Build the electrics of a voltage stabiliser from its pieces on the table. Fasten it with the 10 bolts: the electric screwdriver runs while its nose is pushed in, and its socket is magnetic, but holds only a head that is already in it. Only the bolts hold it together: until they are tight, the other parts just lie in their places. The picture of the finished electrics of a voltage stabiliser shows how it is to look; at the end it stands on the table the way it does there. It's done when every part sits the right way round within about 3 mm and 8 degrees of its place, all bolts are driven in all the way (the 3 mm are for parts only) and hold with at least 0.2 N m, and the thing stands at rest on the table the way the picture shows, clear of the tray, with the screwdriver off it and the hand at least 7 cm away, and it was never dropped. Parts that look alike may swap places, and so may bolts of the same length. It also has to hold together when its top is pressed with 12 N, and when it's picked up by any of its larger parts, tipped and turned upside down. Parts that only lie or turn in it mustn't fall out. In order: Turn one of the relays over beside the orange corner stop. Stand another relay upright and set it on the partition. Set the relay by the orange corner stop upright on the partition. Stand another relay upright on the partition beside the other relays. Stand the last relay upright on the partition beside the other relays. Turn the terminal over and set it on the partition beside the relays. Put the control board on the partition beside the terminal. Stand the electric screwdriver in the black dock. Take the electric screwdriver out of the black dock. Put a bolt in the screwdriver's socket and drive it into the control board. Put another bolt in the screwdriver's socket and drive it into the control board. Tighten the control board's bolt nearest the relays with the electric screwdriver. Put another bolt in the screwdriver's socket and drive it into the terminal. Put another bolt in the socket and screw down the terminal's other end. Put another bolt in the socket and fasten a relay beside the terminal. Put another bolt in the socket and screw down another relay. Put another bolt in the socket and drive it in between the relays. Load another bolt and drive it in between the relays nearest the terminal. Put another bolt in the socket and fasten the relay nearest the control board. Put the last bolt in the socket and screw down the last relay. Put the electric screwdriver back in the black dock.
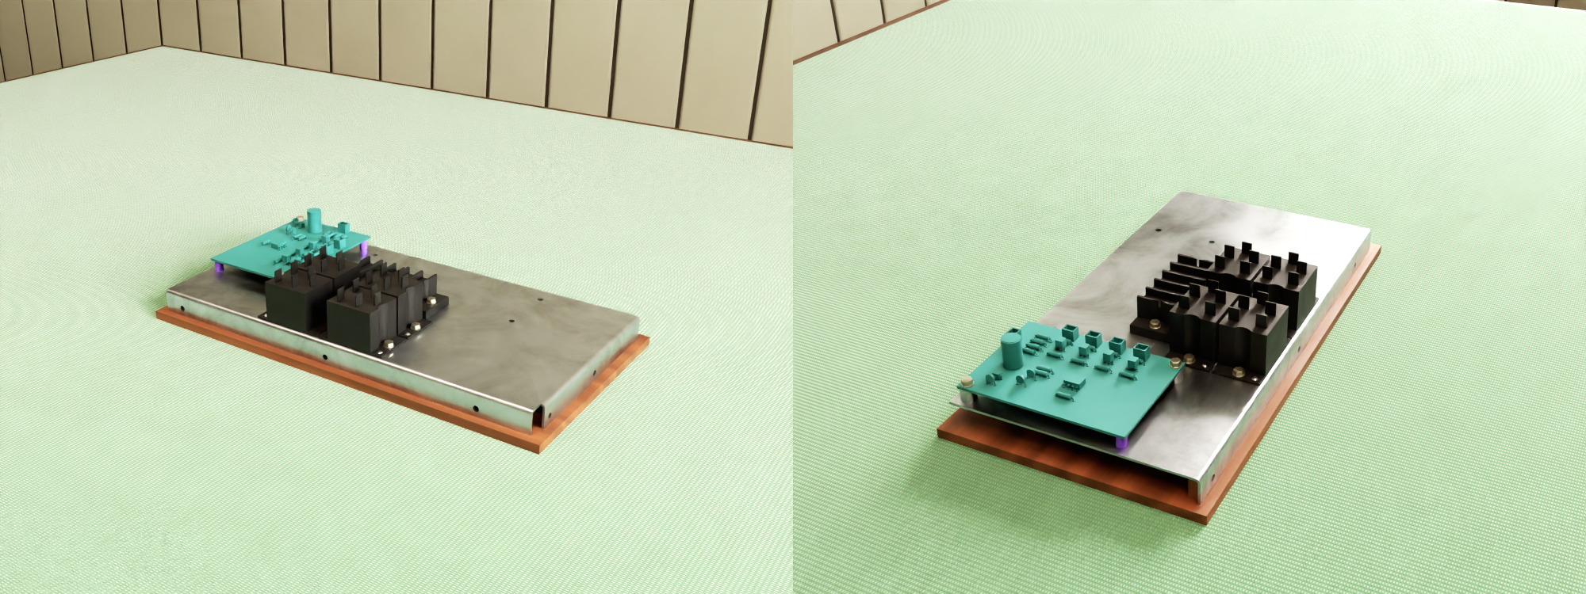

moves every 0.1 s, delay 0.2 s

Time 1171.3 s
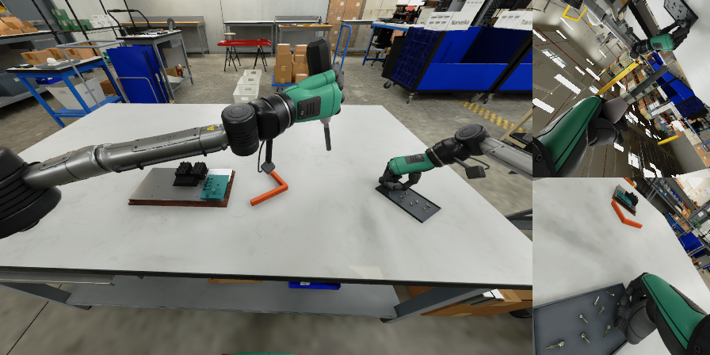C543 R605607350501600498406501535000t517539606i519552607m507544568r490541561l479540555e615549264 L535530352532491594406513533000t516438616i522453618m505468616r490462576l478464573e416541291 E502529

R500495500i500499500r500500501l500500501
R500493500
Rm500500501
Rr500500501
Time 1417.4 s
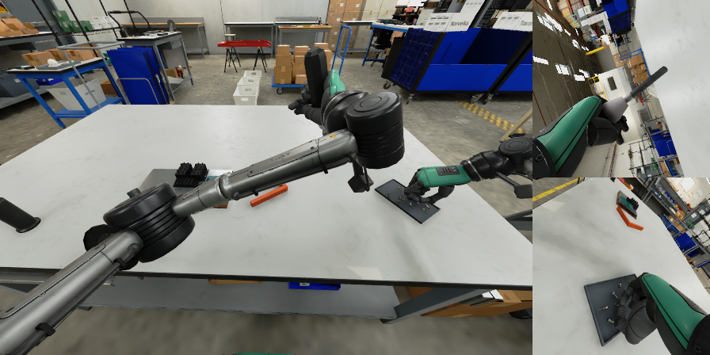C543 R617606337498600500407498538000t517539606i519552608m506544570r490541562l479540556e618561252 L521538348435530569431515429000t516437616i522453618m505468616r490463574l477464572e459559292 E502529

hold
hold
hold
hold
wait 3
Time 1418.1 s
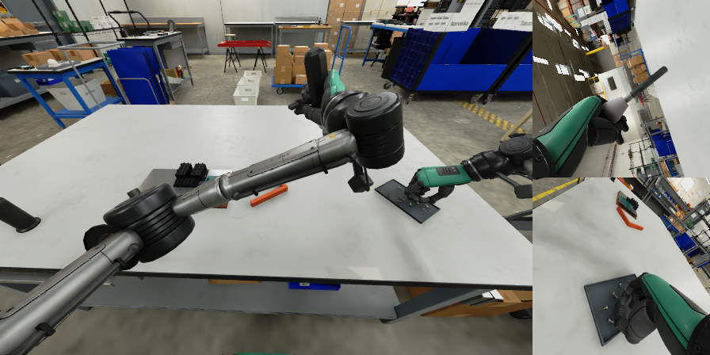C543 R617606337498600500407498538000t517539606i519552608m506544570r490540562l478540557e618561252 L521538348435530569431515429000t516437616i522453618m505468616r490463574l477464572e459559292 E502529

Rm500500501
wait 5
R500490500
R499478500
R492472501495503502500
R483473503489506504500
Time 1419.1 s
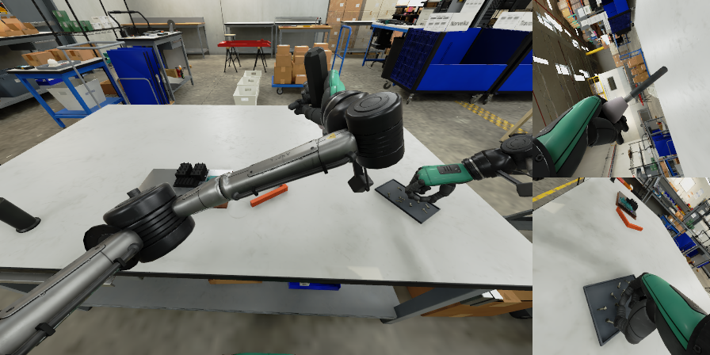C543 R617604337498600500408498538000t517539606i519552608m507544570r490540562l478540557e618561252 L521538348435530569431515429000t516437616i522453618m505468616r490463574l477464572e459559292 E502529

R476480505485508506500
R474486505484509508500
R474490505485509508500
R474492504485509508500
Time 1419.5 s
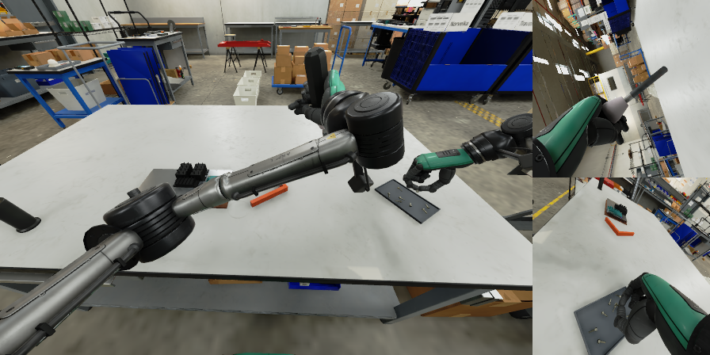C543 R609594338490598485411499546000t517539606i519552608m507544570r490540562l478540557e617558257 L521538348435530569431515429000t516437616i522453618m505468616r490463574l477464572e459559292 E502529

R475492504486509509500
R476493504486509510500
R477493504486509510500
R478495503486509510500
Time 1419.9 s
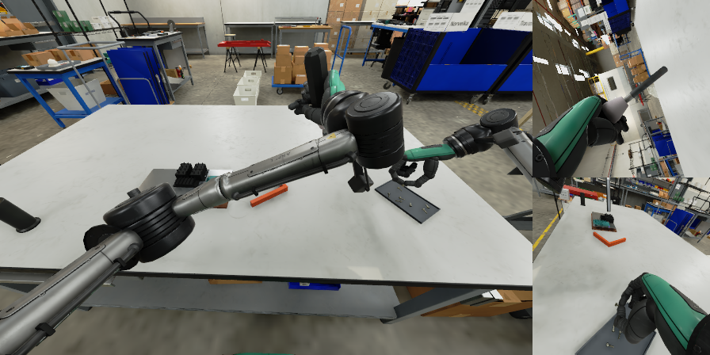C543 R598590339475591467419499558000t517539606i519552608m507544570r490540562l478540557e612558264 L521538348435530569431515429000t516437616i522453618m505468616r490463574l477464572e459559292 E502529

R478494503487509511500
R478495504488509512500
R479495504488509512500
R480495503488509512500
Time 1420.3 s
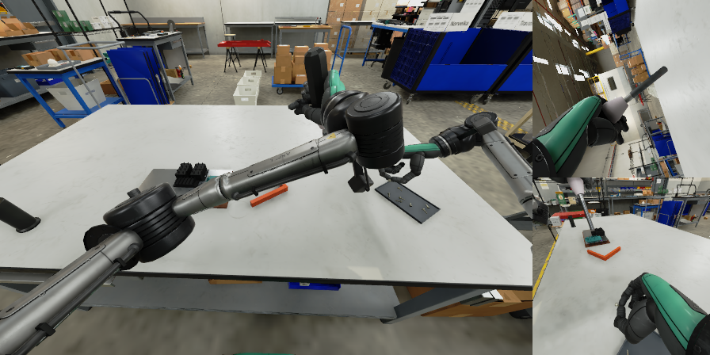C543 R588587341456577454427499568000t517539606i519552608m507544570r490540562l478540557e607559268 L521538348435530569431515429000t516437616i522453618m505468616r490463574l477464572e459559292 E502529

R479495502488509513500
R477495502489509513500
R477495502489509513500e500513492
R478495502490509514500
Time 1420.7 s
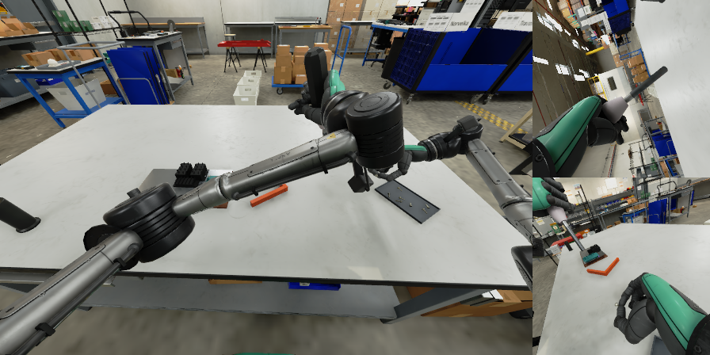C543 R578585342437559449437500577000t517539606i519552608m507544570r490540562l478540557e604563269 L521538348435530569431515429000t516437616i522453618m505468616r490463574l477464572e459559292 E502529

R478495501490510514500
R478495501491510515500
R477495500491509515500
R475495501492509515500
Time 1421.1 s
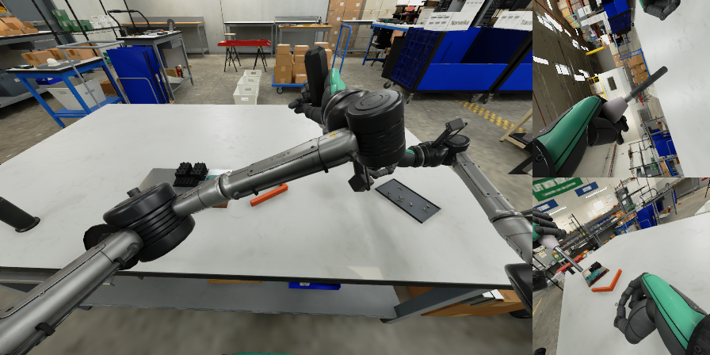C543 R568582343421538452448500585000t517539606i519552608m507544570r490540562l478540557e604569265 L521538348435530569431515429000t516437616i522453618m505468616r490463574l477464572e459559292 E502529

R473494501492509515500
R472494500492509516500
R472494498493509516500
R473494497495509515500
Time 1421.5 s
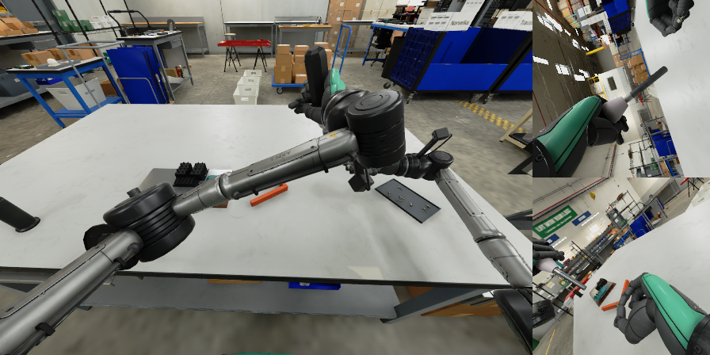C543 R557579344409514460459500591000t517539606i519552608m507544570r490540562l478540557e602577260 L521538348435530569431515429000t516437616i522453618m505468616r490463574l477464572e459559292 E502529

R476494495496506511500 L502503499e498495501
R481494494498504506500 L505508500e497492503
R489495496499502503500 L506512501
R496499498 L506514502500499499500
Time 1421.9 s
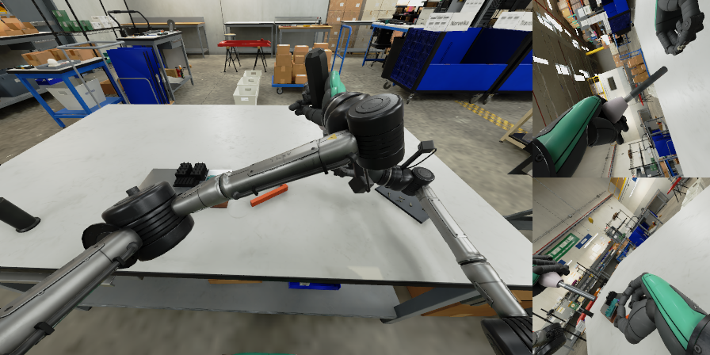C543 R546576344405494469469500595000t517539606i519552608m507544570r490540562l478540557e598586252 L521539348435530569431515429000t516437616i522453618m505468616r490463574l477464572e459559293 E502529

L504509501
L502503500
hold
R500498499
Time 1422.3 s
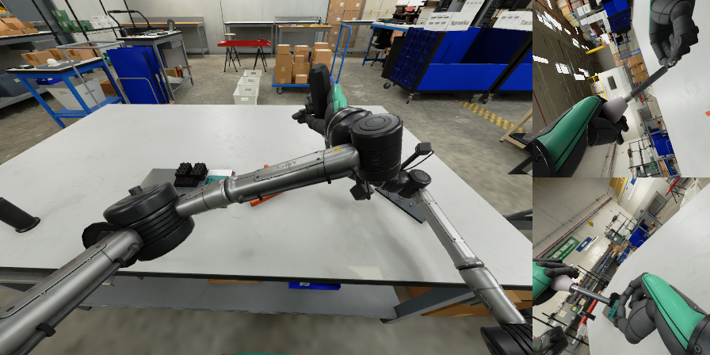C543 R544575343405492470470500595000t517539606i519552608m507544570r490540562l478540557e597588250 L523544348434530569432516428000t516437616i522453618m505468616r490463574l477464572e459559292 E502529

hold
hold
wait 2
Rt500503499i501496498
Rt501508496i502492495m500500499r499501499l501500499
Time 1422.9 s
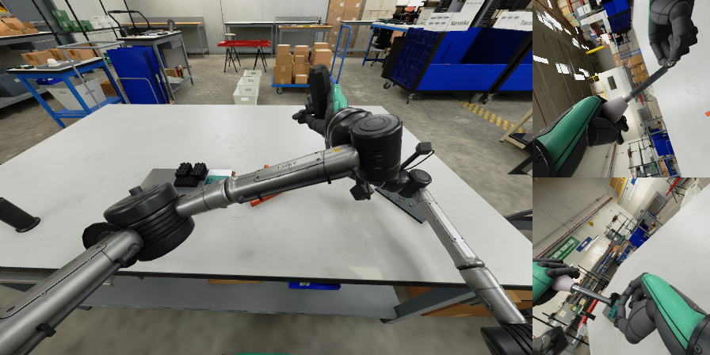C543 R544575343405492470470500595000t517539606i519552608m507544570r490540562l478540557e598588250 L523544349434530569432516428000t516437616i522453618m505468616r490463574l477464572e459559292 E502529

R499500500t502513493i503488492m500500497r500501498l501501498
R499499500t502513492i503487491r500500497
Rm500500497r500500497l500500498
R500499499m500500497l500500498
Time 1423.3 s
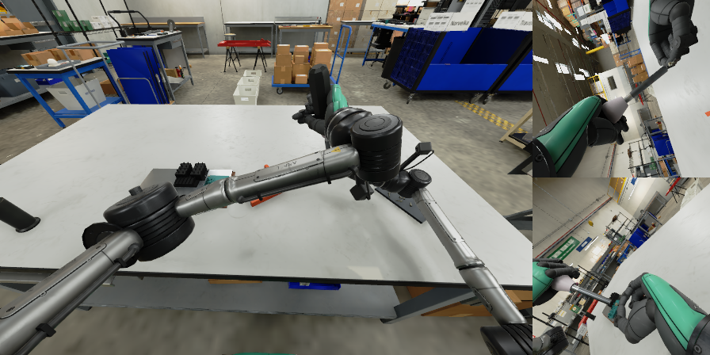C543 R544575343405492470470500595000t517540606i519552608m507544569r490541561l479540555e597588250 L523544349434530569432516428000t516437616i522453618m505468616r490463574l477464572e459559293 E502529

Rm500500497r500501497l500500498
Rm500500497l500501498
Rm500501498
Rm500501498r499501499l500501499
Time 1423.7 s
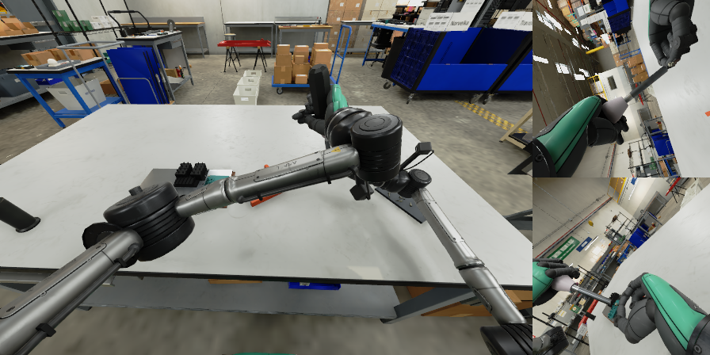C543 R544575343405492470470500595000t517540606i519552608m507544565r490541558l479540553e597588250 L523544349434530569432516428000t516437616i522453618m505468616r490463574l477464572e459559293 E502529

Rl500501499
hold
Rr500501499
Rt501513492
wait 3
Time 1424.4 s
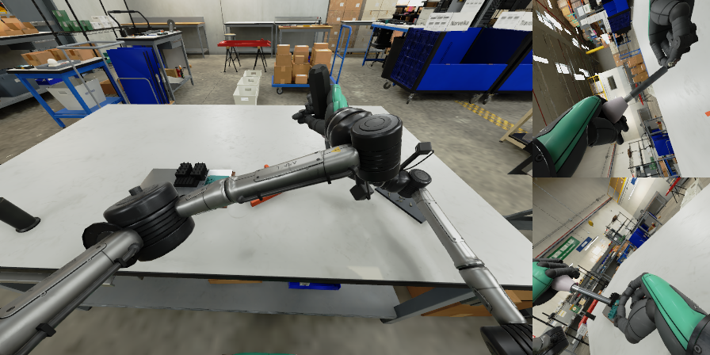C543 R544575343405492470470500595000t517540606i519552608m507545563r490543556l478542551e597588250 L523544349434530569432516428000t516437616i522453618m505468616r490463574l477464572e459559293 E502529

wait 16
L500500499
L501502500
L501503500
L501503500
hold
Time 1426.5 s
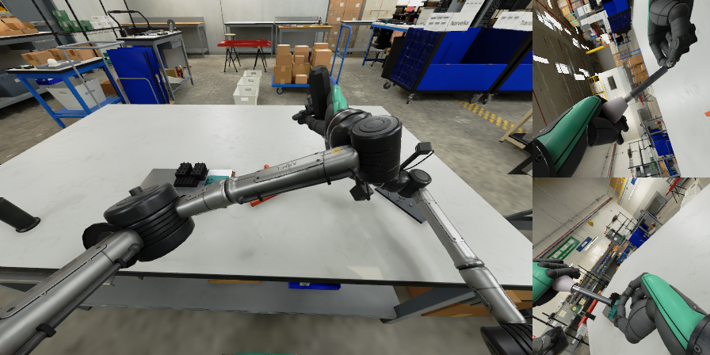C543 R544575343405492470470500595000t517540606i519552608m507545563r490543556l478542551e597588250 L523545349434530569432516428000t516437616i522453618m505468616r490463574l477464572e459559292 E502529

L500500500
L500500500
L501500500
Le499494502
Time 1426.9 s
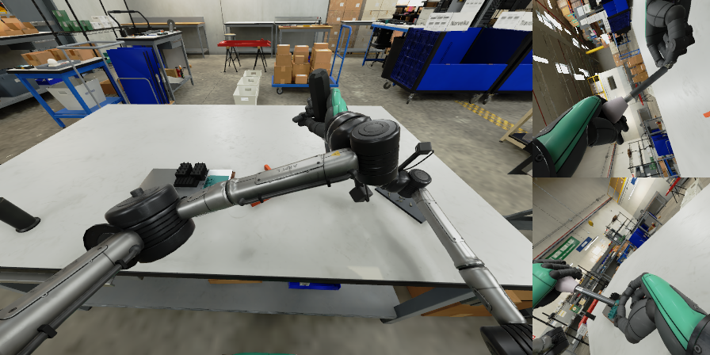C543 R544575343405492470470500595000t517540606i519552608m507545563r490543556l478542551e597588250 L524546349434530569432516428000t516437616i522453618m505468616r490463574l477464572e459560292 E502529

L502498500
L502497500499500501500e500490503
L504497500498500503500
L505496501498500504500e505489503
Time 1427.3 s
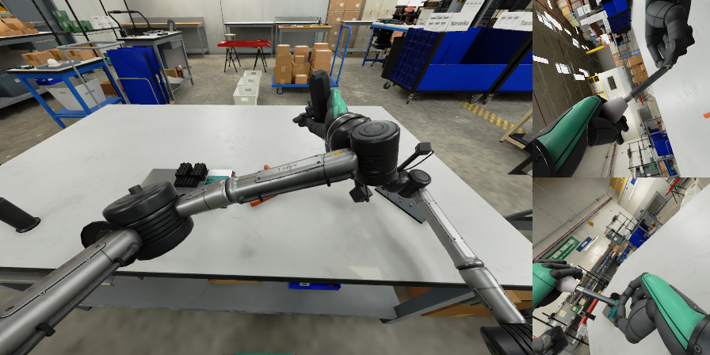C543 R544575343405492470470500595000t517540606i519552608m507545563r490543556l478542551e597588250 L524546349434530569432516428000t516437616i522453618m505468616r490463574l477464572e459558293 E502529

Ri503486490 L505496501498500505500
L505496501498500505500e505490502
L505496500498500504500
L504496500498500504500e505489502
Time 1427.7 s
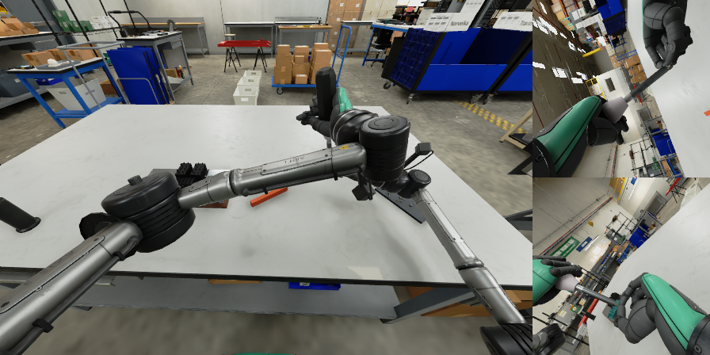C543 R544575343405492470470500595000t517540606i519552608m507545563r490543556l478542551e597588250 L526545350433527569431510428000t516437616i522453618m505468616r490463574l477464572e461554294 E502529

L505497501498500505500
L505496501499500505500
L505497501498500504500e506490501
L505497501498500504500
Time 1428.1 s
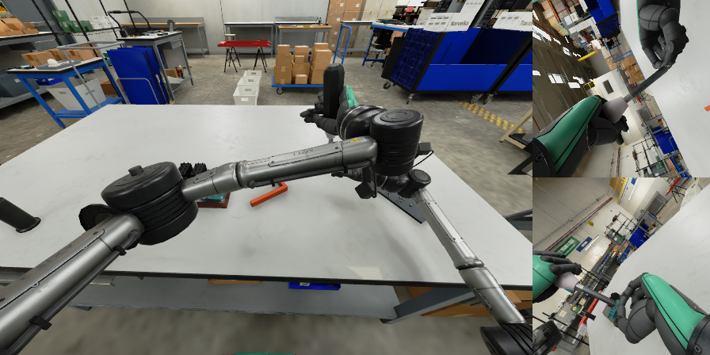C543 R544575343405492470470500595000t517540606i519551608m507545563r490543556l478542551e597588251 L528544350431524568431504428000t516437616i522453618m505468616r490463574l477464572e463550295 E502529

L505497501498500505500
L506497501498500505500e507490500
L505497501499500504500
L502498501e501491501
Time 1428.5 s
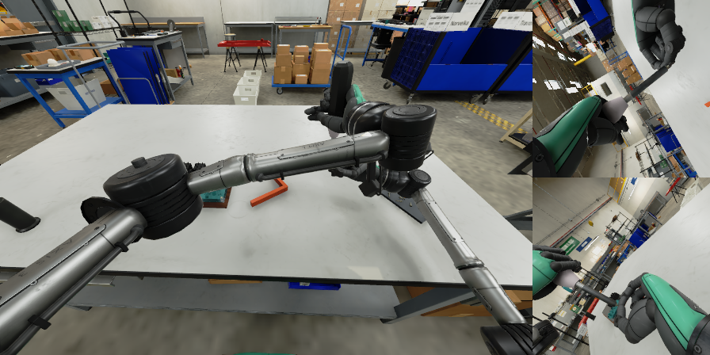C543 R544575343405492470470500595000t517540606i519551608m507545563r490543556l478542551e597588250 L530543351429520567431496428000t516437616i522453618m505468616r490463574l477464572e466547295 E502529

hold
hold
hold
hold
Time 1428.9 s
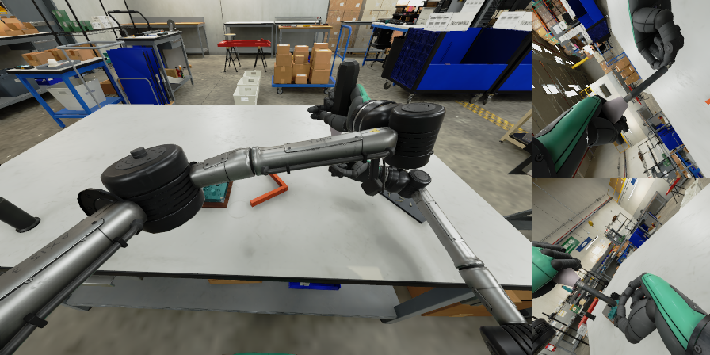C543 R544575343405492470470500595000t517540606i519551608m507545563r490543556l478542551e597588250 L532543351428518567431492428000t516437616i522453618m505468616r490463574l477464572e467543295 E502529

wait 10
L500498500500501500500
L501498502501507500500
L503498503502514500500
L504499504502517500500
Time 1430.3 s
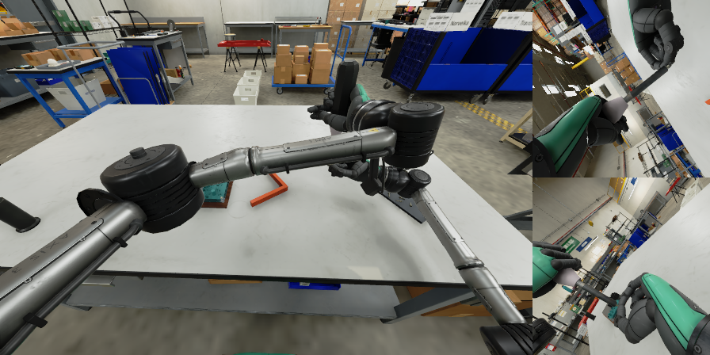C543 R544575343405492470470500595000t517540606i519551608m507545563r490543556l478542551e597588250 L532543352429518568430492429000t516437616i522453618m505468616r490463574l477464572e467543295 E502529

L504498504502517500500
L504498504502517500500
L504498503502517500500m500500501
L505499503502517500500
